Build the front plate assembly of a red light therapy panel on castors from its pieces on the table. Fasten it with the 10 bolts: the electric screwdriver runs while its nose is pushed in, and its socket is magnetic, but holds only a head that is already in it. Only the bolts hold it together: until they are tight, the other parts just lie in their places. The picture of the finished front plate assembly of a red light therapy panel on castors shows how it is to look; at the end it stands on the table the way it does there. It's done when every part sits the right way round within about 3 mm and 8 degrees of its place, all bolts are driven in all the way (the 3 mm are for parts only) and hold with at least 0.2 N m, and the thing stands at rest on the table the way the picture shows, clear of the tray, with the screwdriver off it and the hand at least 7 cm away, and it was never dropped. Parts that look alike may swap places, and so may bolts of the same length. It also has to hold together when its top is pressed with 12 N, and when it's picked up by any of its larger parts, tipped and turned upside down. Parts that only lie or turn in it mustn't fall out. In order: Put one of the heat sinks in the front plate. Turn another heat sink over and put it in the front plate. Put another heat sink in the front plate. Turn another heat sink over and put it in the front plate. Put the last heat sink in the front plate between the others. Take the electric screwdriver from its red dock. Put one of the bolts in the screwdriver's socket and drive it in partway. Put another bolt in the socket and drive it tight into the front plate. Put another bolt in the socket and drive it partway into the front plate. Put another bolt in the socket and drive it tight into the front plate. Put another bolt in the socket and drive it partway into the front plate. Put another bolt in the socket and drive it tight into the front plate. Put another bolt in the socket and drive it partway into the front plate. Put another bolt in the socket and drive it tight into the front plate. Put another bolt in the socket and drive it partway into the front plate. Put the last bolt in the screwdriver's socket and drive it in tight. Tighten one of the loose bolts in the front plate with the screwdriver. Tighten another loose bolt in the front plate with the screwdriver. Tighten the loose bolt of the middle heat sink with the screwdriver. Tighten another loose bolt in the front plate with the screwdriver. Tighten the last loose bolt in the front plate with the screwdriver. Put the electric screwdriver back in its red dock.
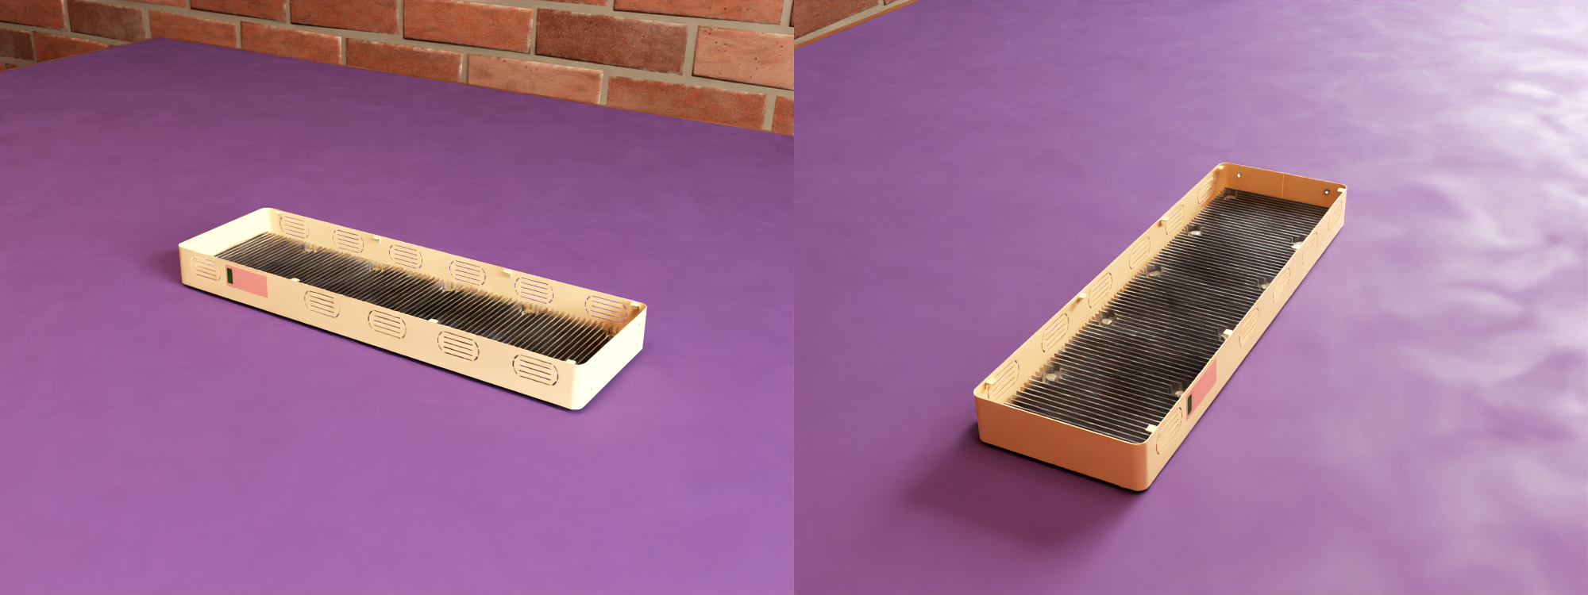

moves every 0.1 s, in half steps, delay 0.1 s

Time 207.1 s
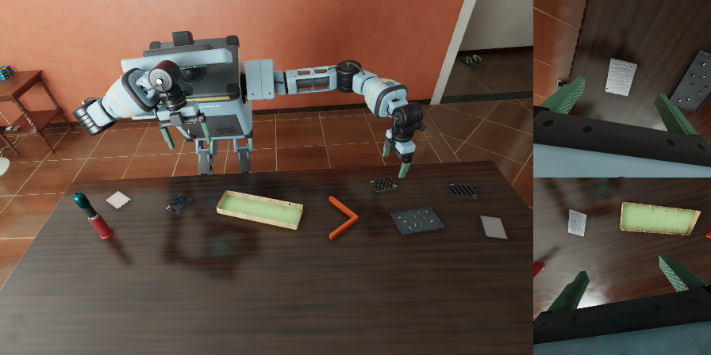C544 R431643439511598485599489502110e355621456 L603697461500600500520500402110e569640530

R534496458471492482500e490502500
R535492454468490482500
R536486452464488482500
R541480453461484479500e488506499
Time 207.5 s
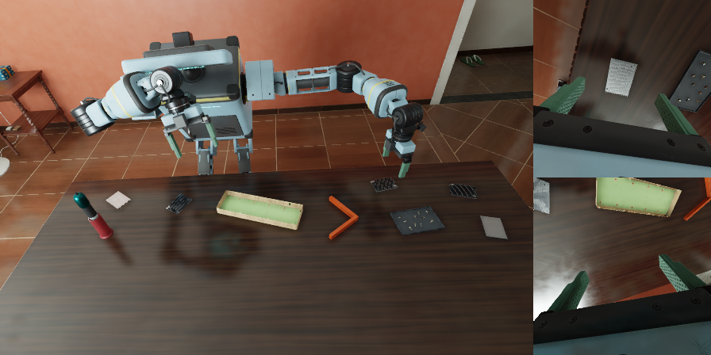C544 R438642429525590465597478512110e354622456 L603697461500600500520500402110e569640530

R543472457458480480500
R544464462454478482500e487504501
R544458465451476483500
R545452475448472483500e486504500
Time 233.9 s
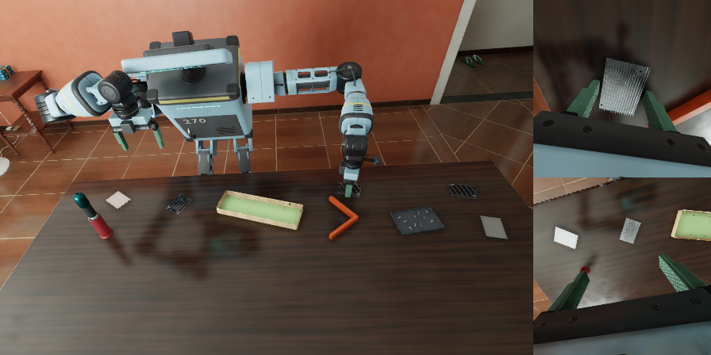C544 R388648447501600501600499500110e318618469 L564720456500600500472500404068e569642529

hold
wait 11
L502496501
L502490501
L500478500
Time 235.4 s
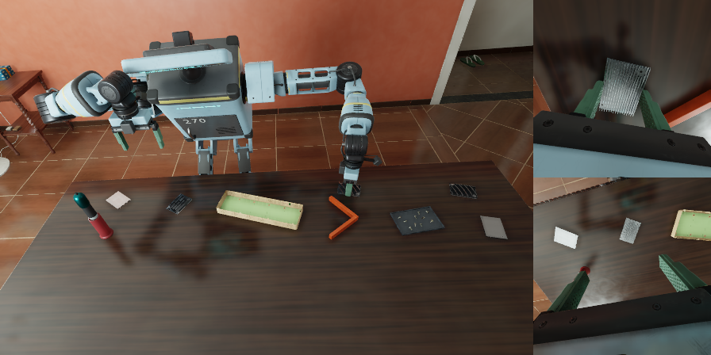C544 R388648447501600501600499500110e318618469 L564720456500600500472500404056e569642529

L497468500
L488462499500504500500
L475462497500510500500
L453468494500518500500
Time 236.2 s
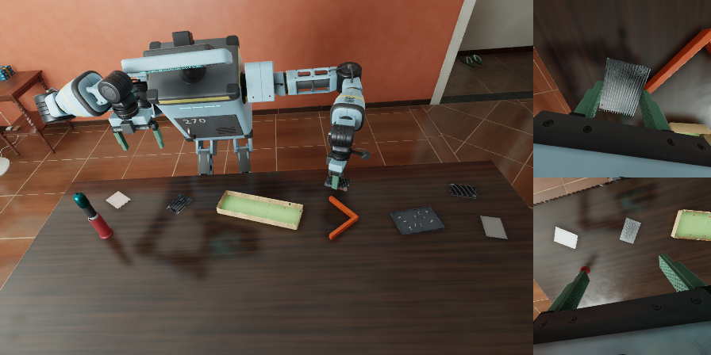C544 R388648447500600501600500500110e318618469 L549708454500600500453500412056e569643528

L400498488500540500500e489572453
L402498490500540500500
L400494488500540500500
L399494487500540500500
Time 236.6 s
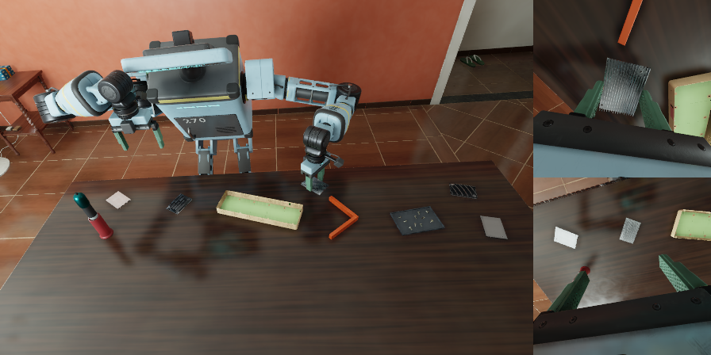C544 R388648447501600501600499500110e318617469 L527707452501600500428500431056e566659518

L400494486500542500500e464550423
L400498486502542501500e465522421
L402498487500540503500e464502423
L402496487499538502500e461492423
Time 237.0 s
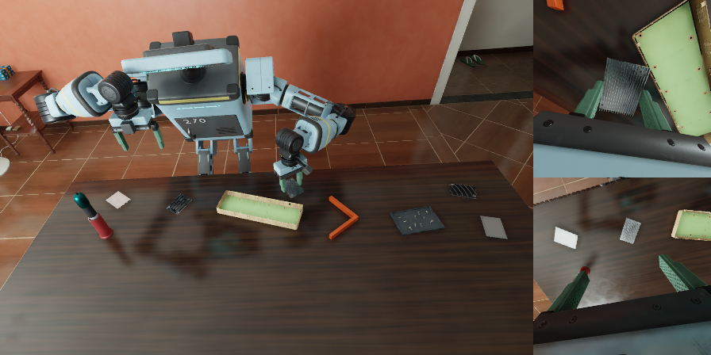C544 R388648447500600501600500500110e318618469 L505706449501600500410501457056e558670501

L398494484500540500500e455484419
L400494486500540500500e449476420
L400496488500540503500e445478425
L404498491500540503500e442478430
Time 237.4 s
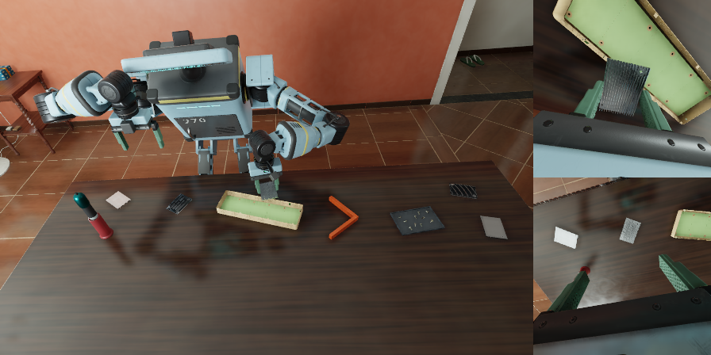C544 R388648447500600501600500499110e318617469 L483705446501600500401501486056e548667483

L405496489500540500500
L410498488500538500500
L416504490499534502500e436498452
L435510491499526502500e452484464
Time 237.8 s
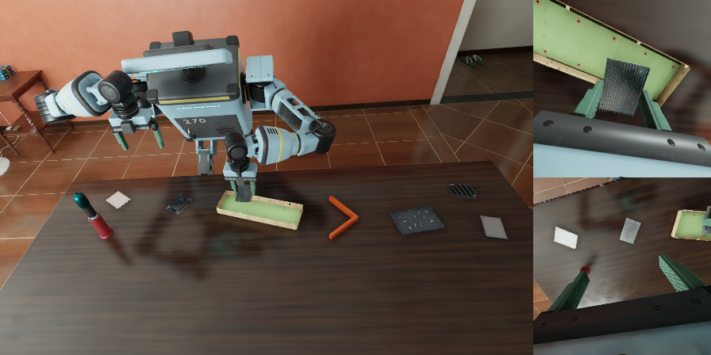C544 R388648447500600501600500500110e318618469 L462705443501600500401501516056e533665468

L456516493499518502500
L475516497500510500500e481498489
L490516500
L498510499
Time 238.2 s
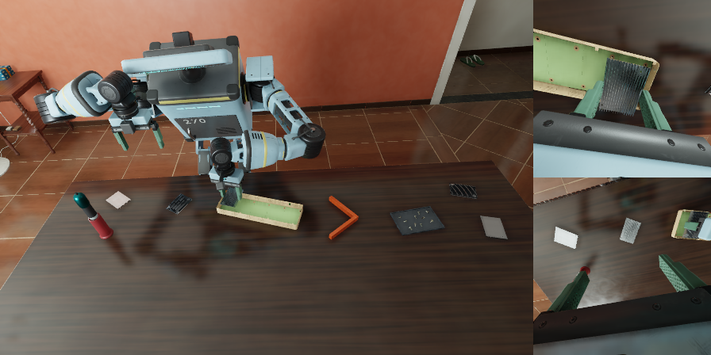C544 R388648447501600501600499500110e318618469 L451708442500600500405500531056e525663462

hold
hold
hold
L500500500
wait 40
L500502500
L498504499
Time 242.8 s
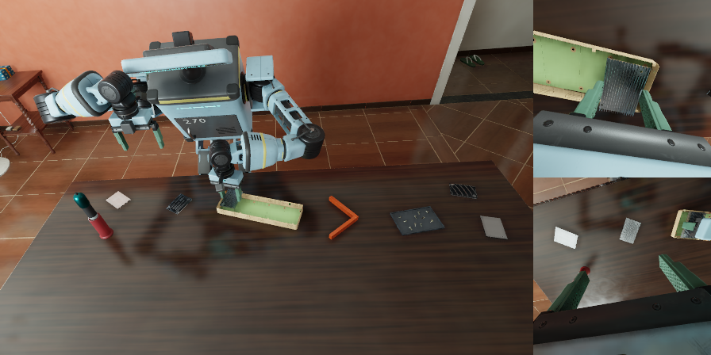C544 R388648447501600501600499500110e318618469 L451709442500600500405500531056e525664462

L498508499
L500510500
L500510500
L500510500
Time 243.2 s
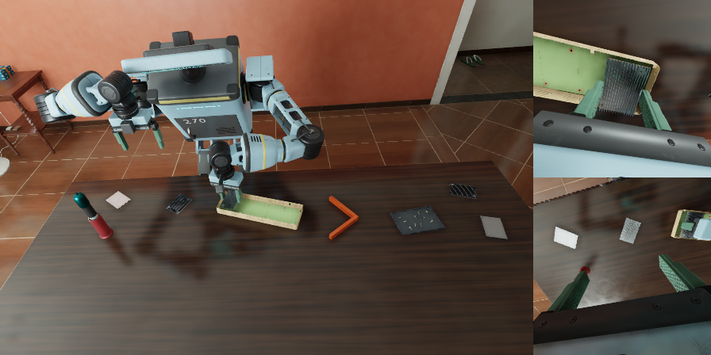C544 R388648447501600501600499500110e318618469 L451711442500600500405500531056e525664462

L500512500
L500512500
L500510500
L500510500
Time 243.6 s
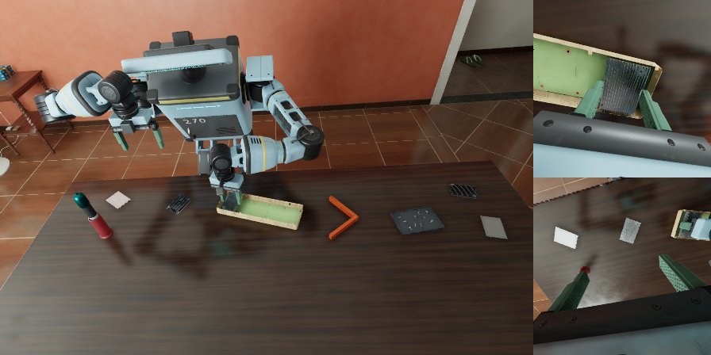C544 R388648447501600501600499500110e318618469 L451713442500600500405500531056e525666463

L500510500
L498510499
L498510499
L500512500
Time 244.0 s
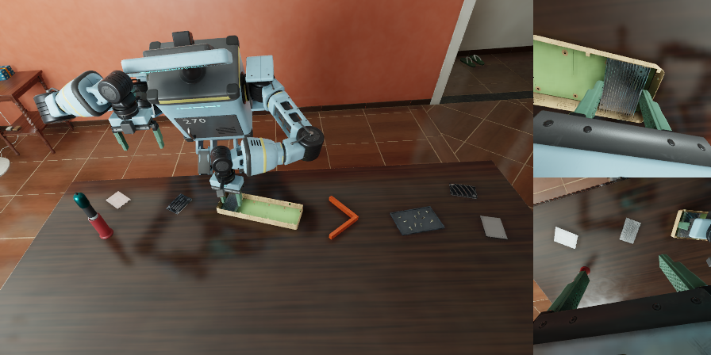C544 R388648447501600501600499500110e318618469 L451716441500600500405500531056e524667463

L500512500
L500510500
L500506500
L502504501
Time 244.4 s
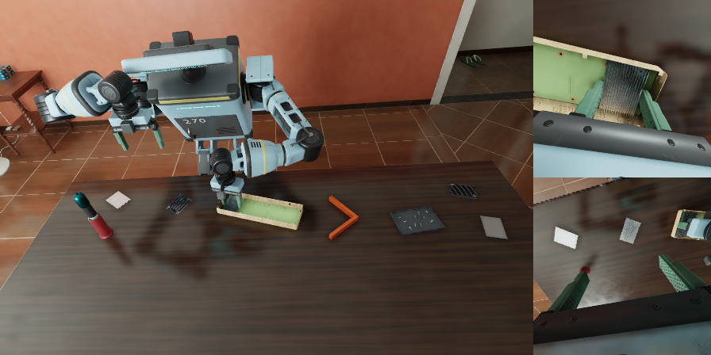C544 R388648447501600501600499500110e318618469 L451718441500600500405500531056e524668463

hold
L500502500500500500514
L500502500500500500506
hold
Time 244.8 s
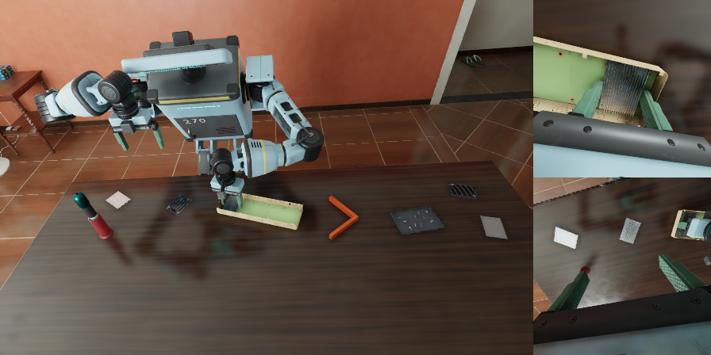C544 R388648447501600501600499500110e318618469 L451718441500600500405500531066e525668464

hold
hold
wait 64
R497502500500502500494
R486506502500510500500e486496510 L500496500
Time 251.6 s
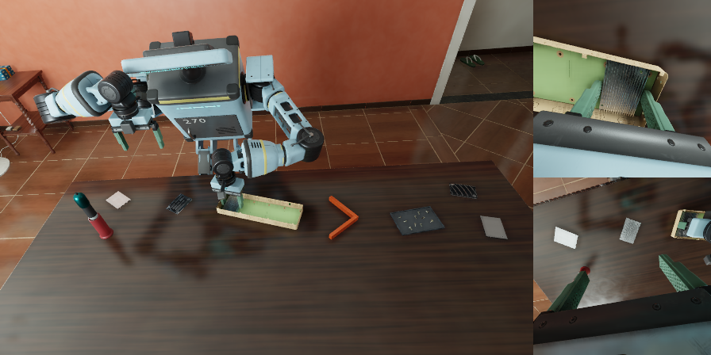C544 R388648447501600501600499499110e318618469 L451719441500600500405500531062e525668464

R470512504500520500500e471490524 L500490500
R450516504500532500500 L500482500
R434522507500544500500e444508541 L500476500
R420530509500556500500 L500470497
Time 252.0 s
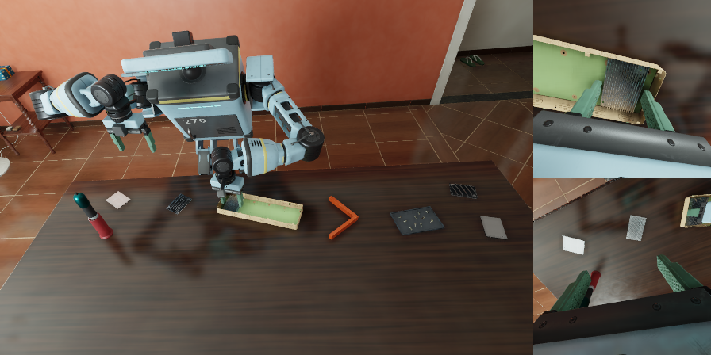C544 R380651448501600501598500480104e312617473 L451716441500600500405500531062e525667463

R413534509500562500500 L498468499
R408538509500564500500 L498466499
R407538510500566500500e437530565 L498468499502498501500
R406538512502566501500 L498468496503494507500
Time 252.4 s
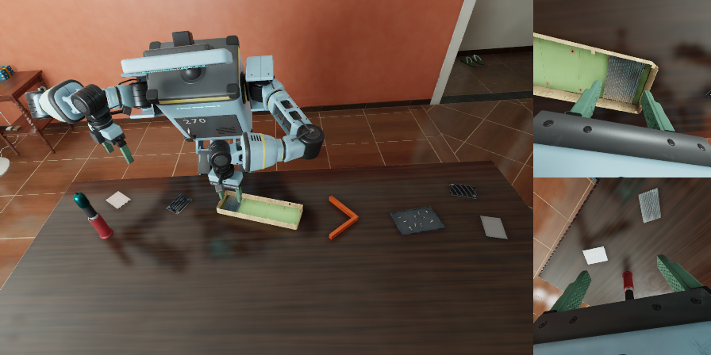C544 R360659450501600500578499437104e297623485 L451709441500600500405500531062e524664462

R406536512502564501500 L497472493502490514500
R405538513499564502500 L494476491504486522500
R405534513499564502500 L491476489505482528500
R406532512500564500500 L490474483506478533500
